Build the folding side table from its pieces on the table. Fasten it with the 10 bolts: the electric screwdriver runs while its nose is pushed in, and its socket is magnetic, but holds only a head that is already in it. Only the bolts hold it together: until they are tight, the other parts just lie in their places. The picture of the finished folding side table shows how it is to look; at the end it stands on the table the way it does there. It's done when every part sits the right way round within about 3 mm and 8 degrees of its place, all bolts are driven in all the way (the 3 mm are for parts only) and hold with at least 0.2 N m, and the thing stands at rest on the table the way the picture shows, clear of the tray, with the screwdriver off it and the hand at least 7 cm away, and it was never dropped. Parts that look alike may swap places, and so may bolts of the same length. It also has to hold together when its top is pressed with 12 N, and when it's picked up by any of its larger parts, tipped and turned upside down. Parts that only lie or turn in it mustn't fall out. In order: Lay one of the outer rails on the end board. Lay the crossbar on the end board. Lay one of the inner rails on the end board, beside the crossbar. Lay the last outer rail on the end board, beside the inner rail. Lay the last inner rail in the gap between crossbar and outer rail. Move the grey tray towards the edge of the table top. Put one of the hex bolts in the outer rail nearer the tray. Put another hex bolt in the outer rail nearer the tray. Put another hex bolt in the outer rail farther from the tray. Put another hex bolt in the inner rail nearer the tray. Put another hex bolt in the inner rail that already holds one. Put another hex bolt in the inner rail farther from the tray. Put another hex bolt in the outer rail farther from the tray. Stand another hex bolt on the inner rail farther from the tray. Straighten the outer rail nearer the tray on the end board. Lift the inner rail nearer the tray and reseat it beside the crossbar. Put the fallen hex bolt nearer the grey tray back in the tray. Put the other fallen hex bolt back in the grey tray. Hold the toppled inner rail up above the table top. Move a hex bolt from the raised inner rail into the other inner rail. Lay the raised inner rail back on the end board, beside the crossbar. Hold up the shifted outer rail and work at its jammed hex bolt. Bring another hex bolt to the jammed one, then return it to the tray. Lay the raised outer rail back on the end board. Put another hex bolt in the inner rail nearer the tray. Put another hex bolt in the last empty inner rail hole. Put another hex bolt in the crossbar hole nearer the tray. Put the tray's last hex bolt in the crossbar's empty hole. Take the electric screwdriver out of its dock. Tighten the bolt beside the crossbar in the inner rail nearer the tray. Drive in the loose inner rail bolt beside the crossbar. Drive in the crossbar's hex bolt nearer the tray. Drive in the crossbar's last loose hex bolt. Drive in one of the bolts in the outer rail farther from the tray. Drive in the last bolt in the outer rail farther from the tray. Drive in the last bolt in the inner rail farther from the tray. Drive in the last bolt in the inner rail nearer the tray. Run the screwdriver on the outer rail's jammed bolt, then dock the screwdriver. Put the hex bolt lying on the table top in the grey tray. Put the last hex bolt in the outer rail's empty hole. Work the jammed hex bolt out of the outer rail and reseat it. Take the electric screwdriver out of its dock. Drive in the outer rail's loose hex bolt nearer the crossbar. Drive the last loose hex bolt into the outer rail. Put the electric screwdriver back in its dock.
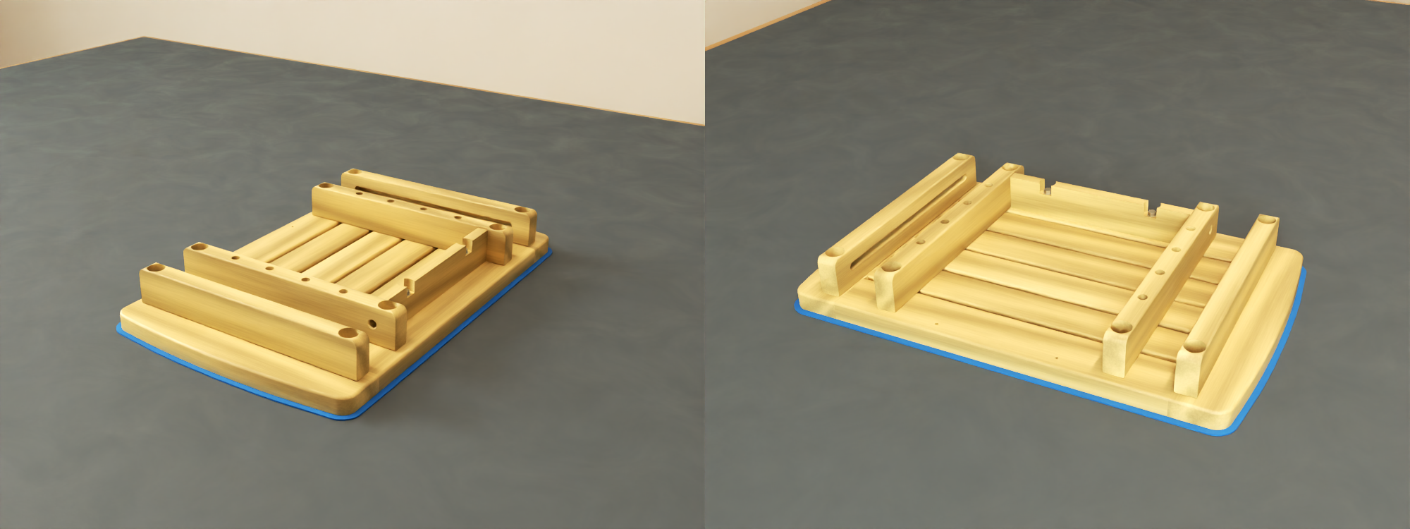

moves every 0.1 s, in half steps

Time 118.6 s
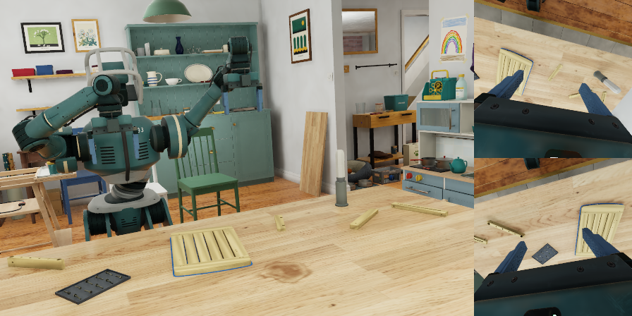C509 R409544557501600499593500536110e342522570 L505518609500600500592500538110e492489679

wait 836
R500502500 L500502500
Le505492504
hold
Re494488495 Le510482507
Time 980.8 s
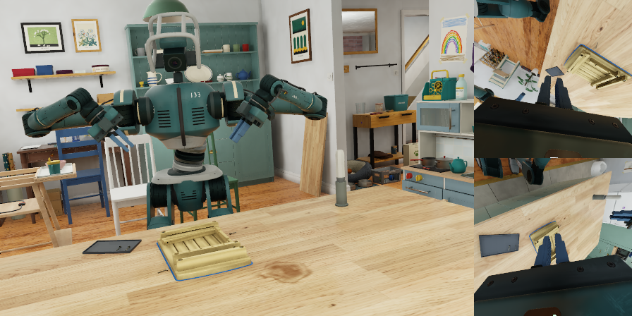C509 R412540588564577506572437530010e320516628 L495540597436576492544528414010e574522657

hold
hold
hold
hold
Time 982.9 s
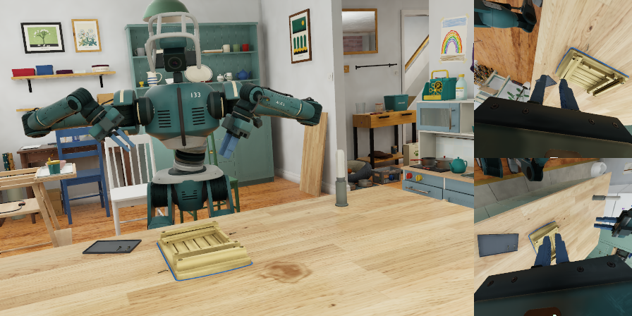C509 R412540588564577507572437531010e320516628 L485553586454589495545518413026e565526639

L447568447499506464500
L447572444499506464500
L450572447501506466500
L452572451501508466500
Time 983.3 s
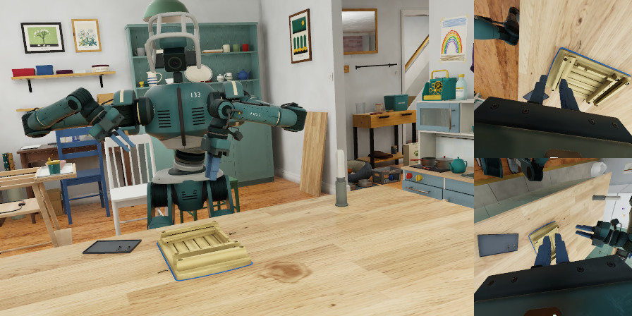C509 R412540588564577507572437531010e320516628 L474568575478598498544508411026e548528621

L453576452500508467500e409502441
L458580453502506471500
L466580459501504478500
L470578470501504486500
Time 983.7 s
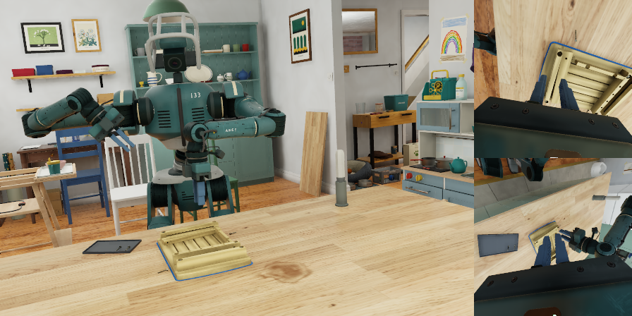C509 R412540588564577507572437531010e320516628 L466582566496600500541502409026e529530610

L479562481499502492500
L487544490
L496524495
hold
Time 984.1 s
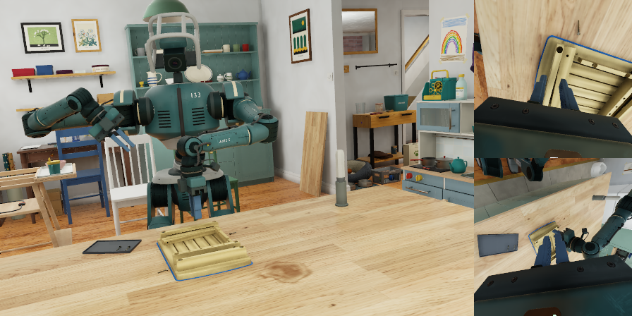C509 R412540588564577507572437531010e320516628 L463593564500600500540500408026e523534609

L500502500
hold
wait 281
L500502500
L502516501
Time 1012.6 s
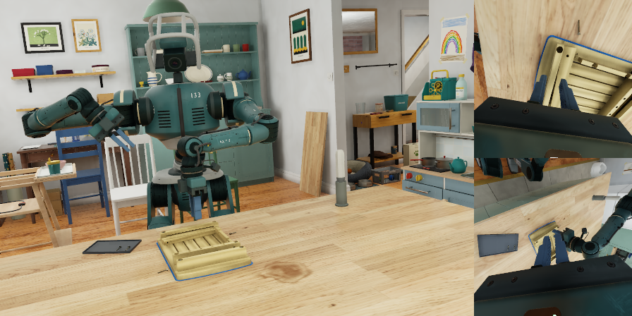C509 R412540588564577507572437531010e320516628 L463593564500600499540500409026e523534609

L502532501
L500536500
L500532500
L500522500
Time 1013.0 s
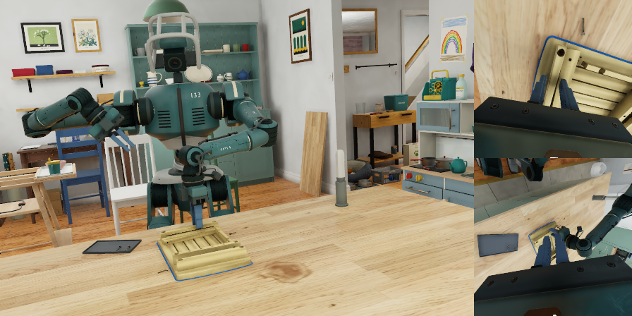C509 R412540588564577507572437531010e320516628 L463600564500600500540500409026e522537610

L500510500
L498504499
hold
L500502500
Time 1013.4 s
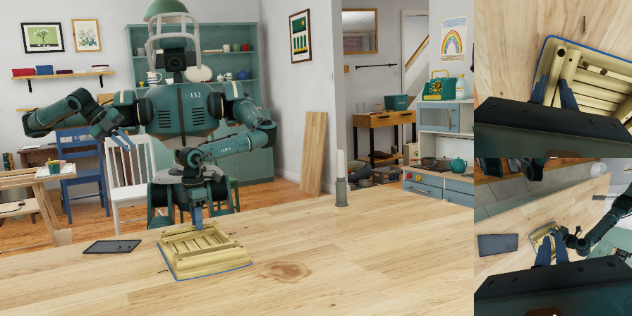C509 R412540588564577507572437531010e320516628 L463601564500600499540500408026e522538610

L500500500502500501474
L500500500
hold
hold
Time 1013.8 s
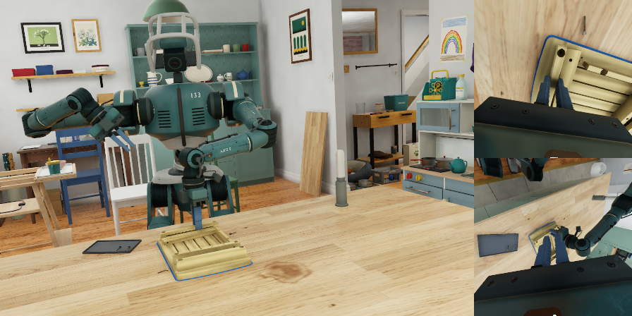C509 R412540588564577507572437531010e320516628 L463601564499600500540500408012e522538610

hold
hold
hold
hold
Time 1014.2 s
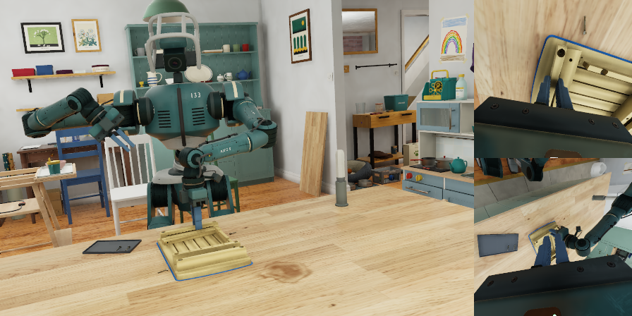C509 R412540588564577507572437531010e320516628 L463601564499600500540500408012e522538610

hold
hold
hold
hold
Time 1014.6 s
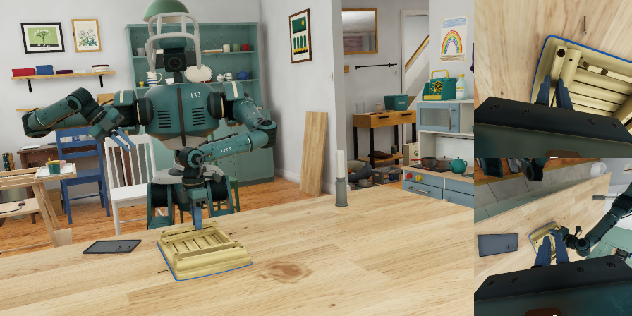C509 R412540588564577507572437531010e320516628 L463601564499600500540500408012e522538610

hold
hold
L500498500
L500492500
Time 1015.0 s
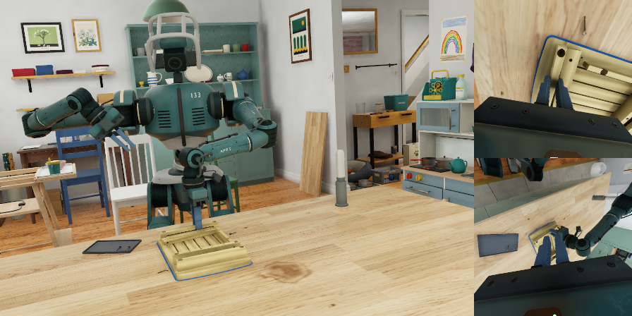C509 R412540588564577507572437531010e320516628 L463601564499600500540500408012e522538610

L499488502
L500488500
L500490500
L499494502500502500500
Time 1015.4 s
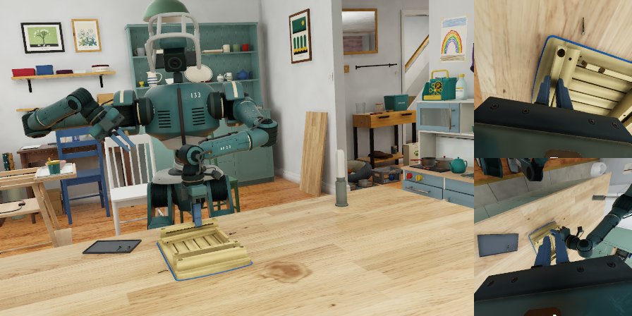C509 R412540588564577507572437531010e320516628 L463599564499600500540500408012e522537610

L499498502500506500500
L499500502500508500500
L499500502500506500500e501492498
L499500502500506500500
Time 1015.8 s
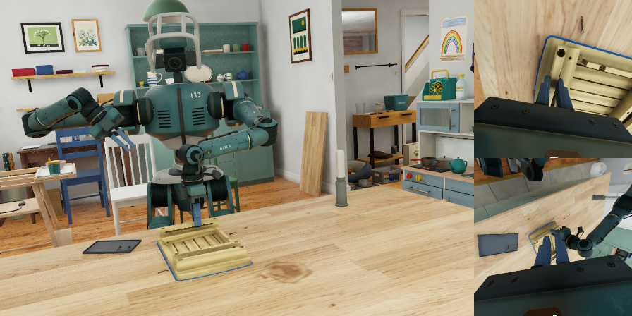C509 R412539588564577507572437531010e320516628 L463599564499600500536500407012e522537610

hold
hold
hold
hold
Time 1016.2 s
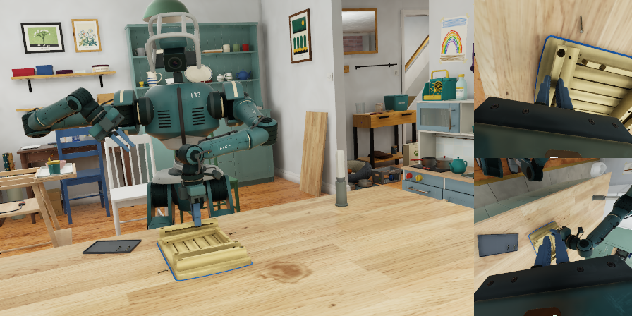C509 R412540588564577507572437531010e320516628 L463599564499600500535500406012e522536609

hold
hold
hold
hold
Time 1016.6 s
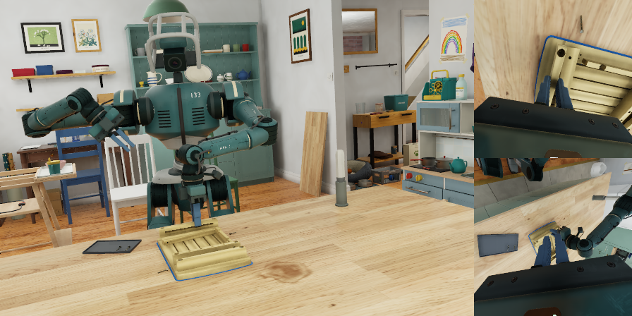C509 R412540588564577507572437531010e320516628 L463599564499600500535500406012e522536609

hold
hold
hold
hold
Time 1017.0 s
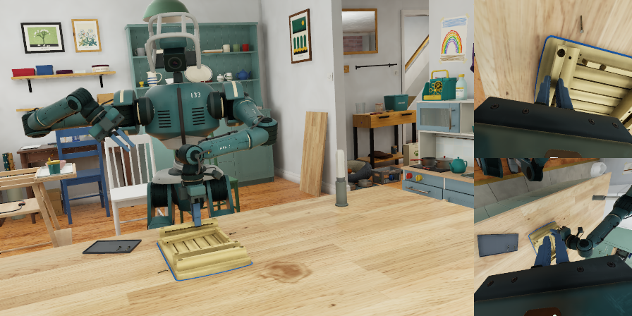C509 R412540588564577507572437531010e320516628 L463599564499600500535500406012e522536609

hold
hold
hold
hold
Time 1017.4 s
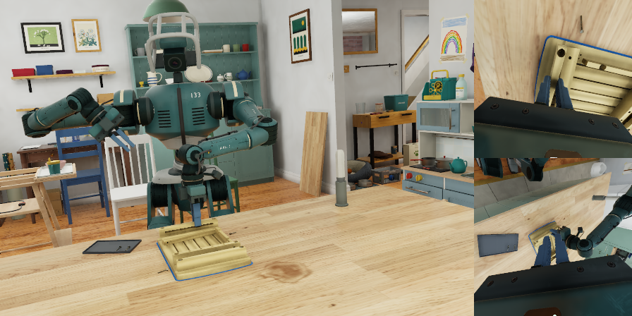C509 R412540588564577507572437531010e320516628 L463599564499600500535500406012e522536609

hold
hold
hold
hold
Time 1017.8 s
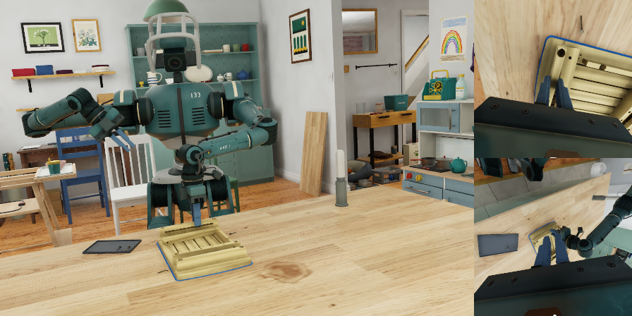C509 R412540588564577507572437531010e320516628 L463599564499600500535500406012e522536609

hold
hold
hold
hold
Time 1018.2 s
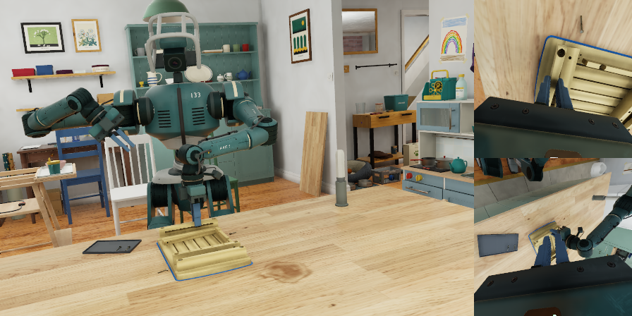C509 R412540588564577507572437531010e320516628 L463599564499600500535500406012e522536609

hold
hold
hold
hold
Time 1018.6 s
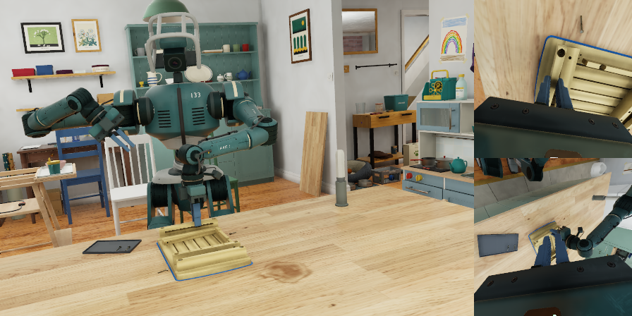C509 R412540588564577507572437531010e320516628 L463599564499600500535500406012e522536609

hold
hold
hold
hold
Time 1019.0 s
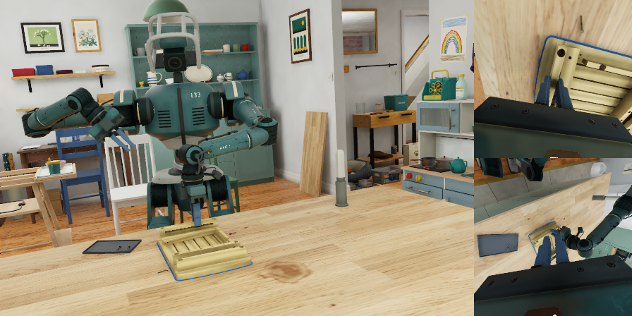C509 R412540588564577507572437531010e320516628 L463599564499600500535500406012e522536609

hold
hold
hold
hold
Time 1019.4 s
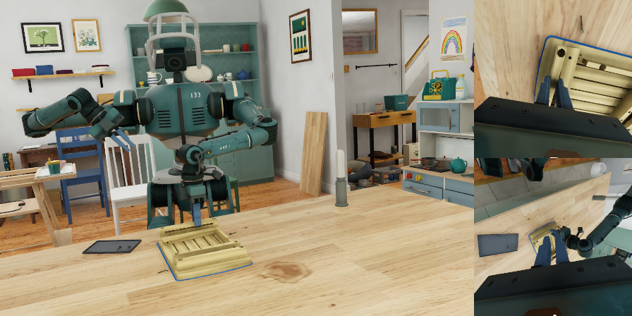C509 R412540588564577507572437531010e320516628 L463599564499600500535500406012e522536609

hold
hold
hold
hold
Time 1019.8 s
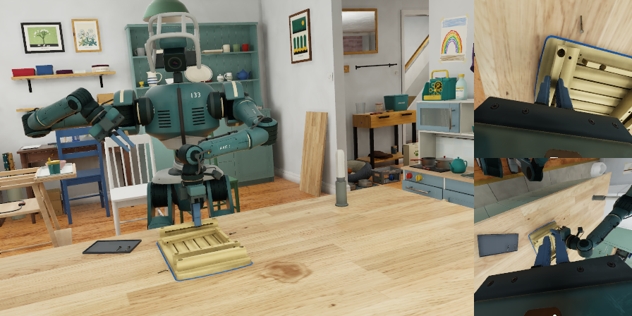C509 R412540588564577507572437531010e320516628 L463599564499600500535500406012e522536609

hold
hold
hold
hold
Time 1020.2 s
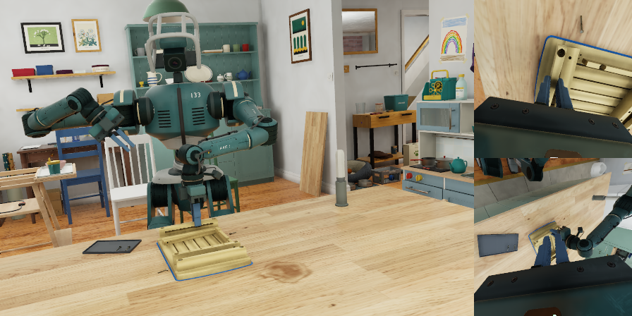C509 R412540588564577507572437531010e320516628 L463599564499600500535500406012e522536609

hold
hold
hold
hold
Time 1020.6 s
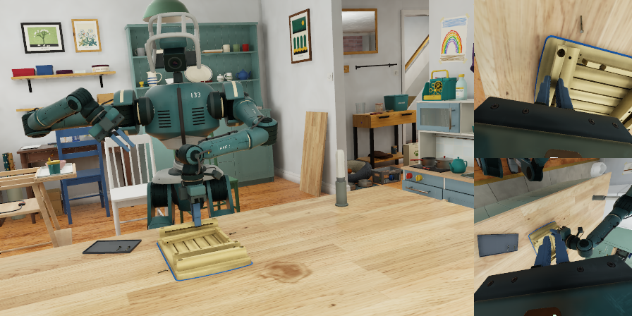C509 R412540588564577507572437531010e320516628 L463599564499600500535500406012e522536609

hold
hold
hold
hold
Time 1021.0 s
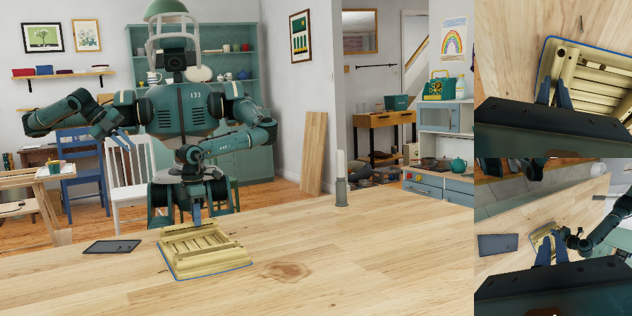C509 R412540588564577507572437531010e320516628 L463599564499600500535500406012e522536609

hold
hold
hold
hold
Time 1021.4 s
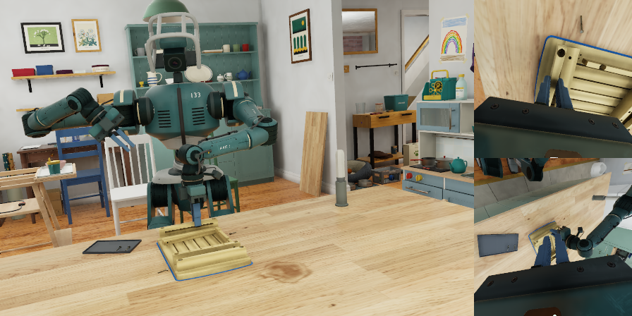C509 R412540588564577507572437531010e320516628 L463599564499600500535500406012e522536609

hold
hold
hold
hold
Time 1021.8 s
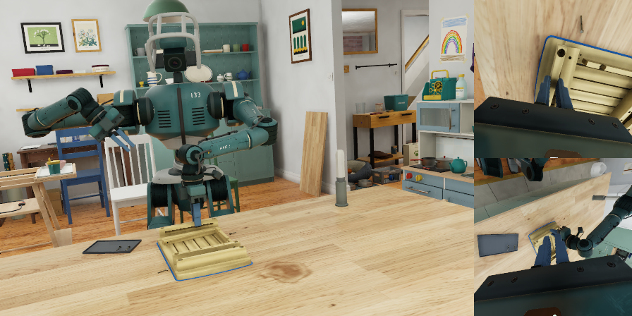C509 R412540588564577507572437531010e320516628 L463599564499600500535500406012e522536609

hold
hold
hold
hold
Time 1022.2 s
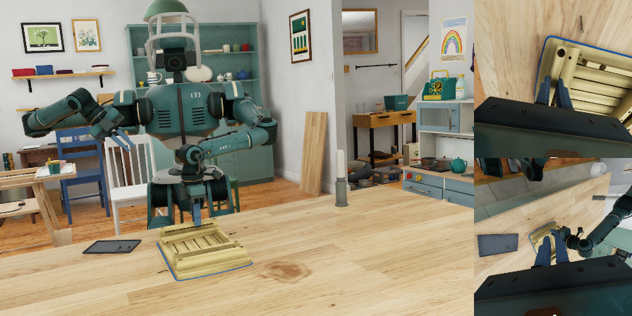C509 R412540588564577507572437531010e320516628 L463599564499600500535500406012e522536609

hold
hold
hold
hold
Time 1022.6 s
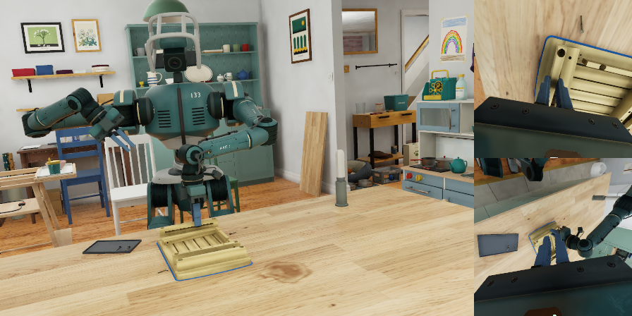C509 R412540588564577507572437531010e320516628 L463599564499600500535500406012e522536609

hold
hold
hold
hold
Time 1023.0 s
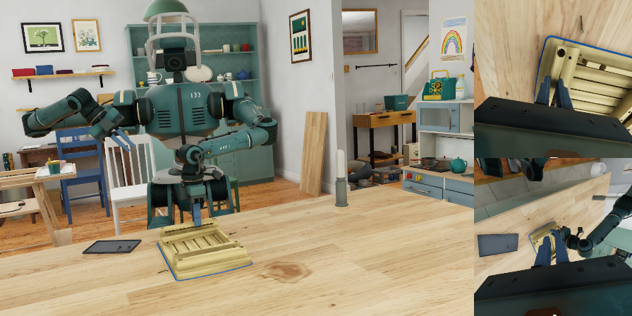C509 R412540588564577507572437531010e320516628 L463599564499600500535500406012e522536609

hold
hold
hold
hold
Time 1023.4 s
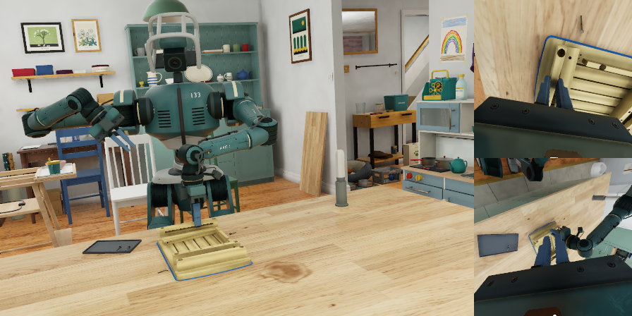C509 R412540588564577507572437531010e320516628 L463599564499600500535500406012e522536609

hold
hold
hold
hold
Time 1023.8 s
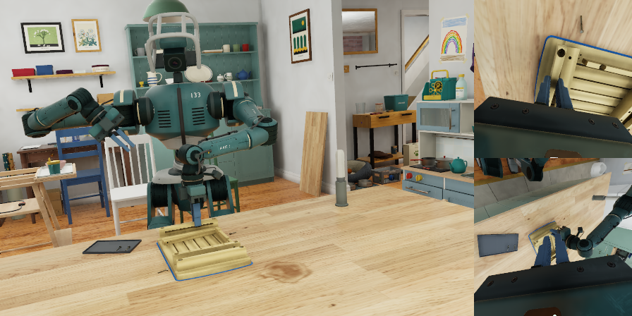C509 R412540588564577507572437531010e320516628 L463599564499600500535500406012e522536609

hold
hold
hold
hold
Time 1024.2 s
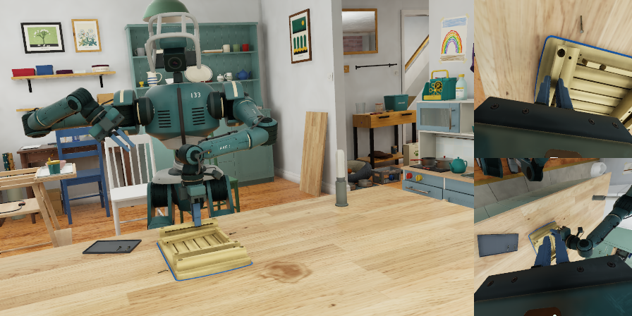C509 R412540588564577507572437531010e320516628 L463599564499600500535500406012e522536609

hold
hold
hold
hold
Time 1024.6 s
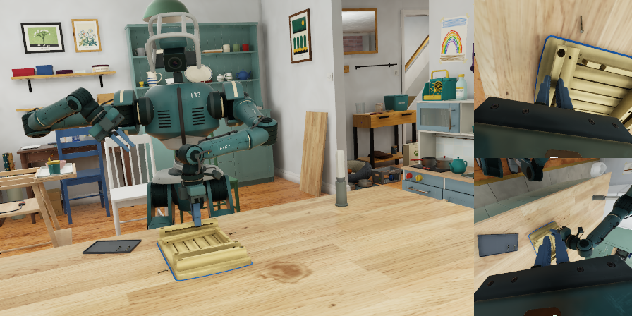C509 R412540588564577507572437531010e320516628 L463599564499600500535500406012e522536609

hold
hold
hold
hold
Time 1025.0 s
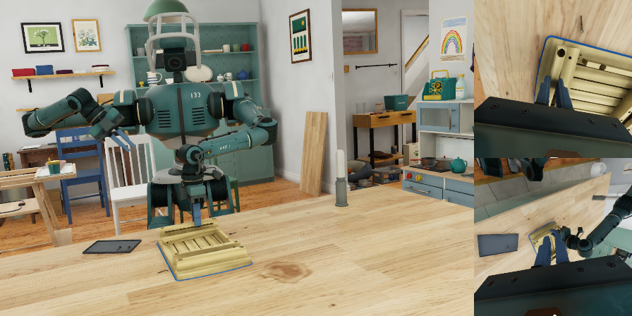C509 R412540588564577507572437531010e320516628 L463599564499600500535500406012e522536609

hold
hold
hold
hold
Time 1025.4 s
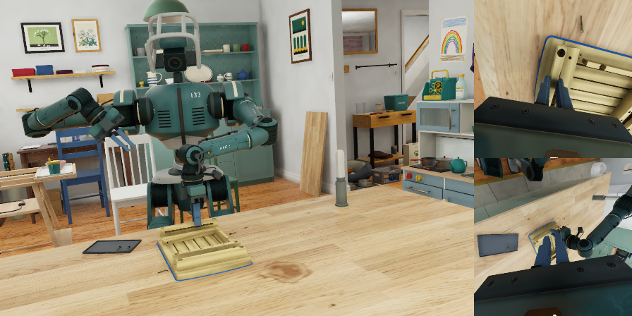C509 R412540588564577507572437531010e320516628 L463599564499600500535500406012e522536609

hold
hold
hold
hold
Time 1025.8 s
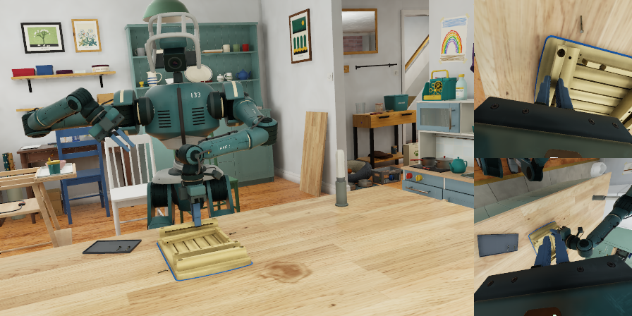C509 R412540588564577507572437531010e320516628 L463599564499600500535500406012e522536609

hold
hold
hold
hold
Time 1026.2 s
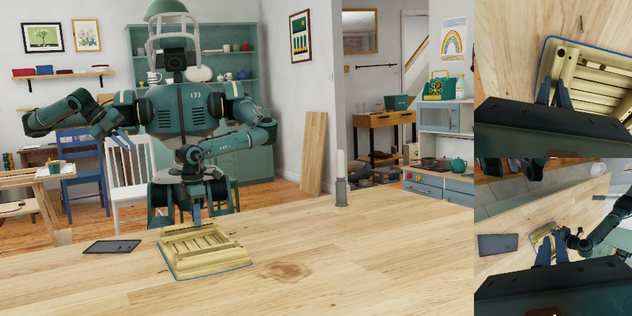C509 R412540588564577507572437531010e320516628 L463599564499600500535500406012e522536609

hold
hold
hold
hold
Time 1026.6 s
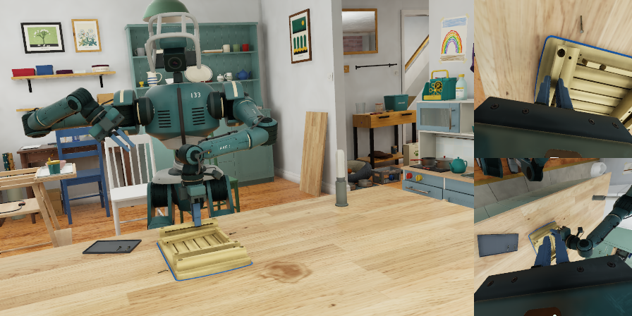C509 R412540588564577507572437531010e320516628 L463599564499600500535500406012e522536609

hold
hold
hold
hold
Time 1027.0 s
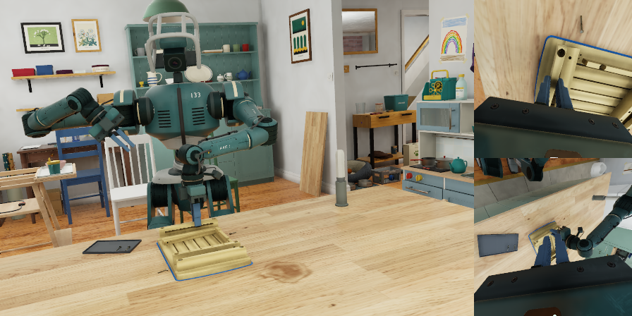C509 R412540588564577507572437531010e320516628 L463599564499600500535500406012e522536609

hold
hold
hold
hold
hold
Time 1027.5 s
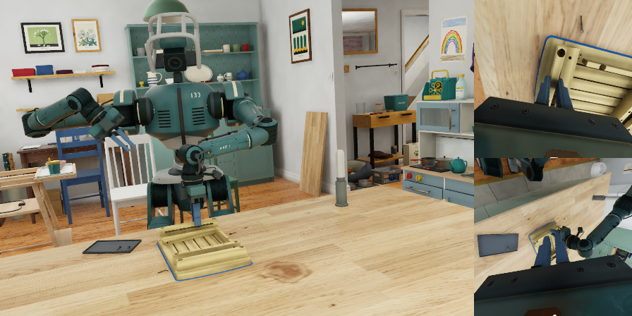C509 R412540588564577507572437531010e320516628 L463599564499600500535500406012e522536609

hold
hold
hold
hold
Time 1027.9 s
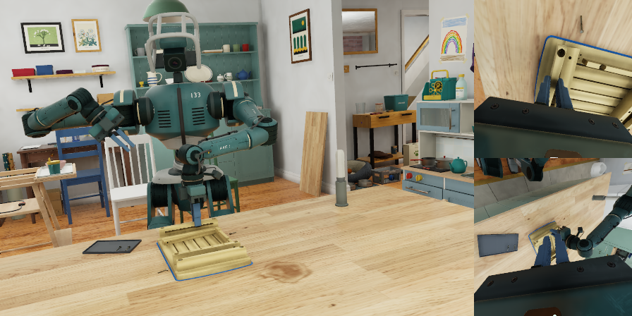C509 R412540588564577507572437531010e320516628 L463599564499600500535500406012e522536609

hold
hold
hold
hold
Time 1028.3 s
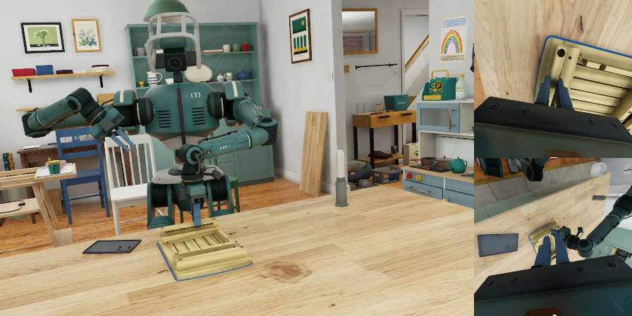C509 R412540588564577507572437531010e320516628 L463599564499600500535500406012e522536609

hold
hold
hold
hold
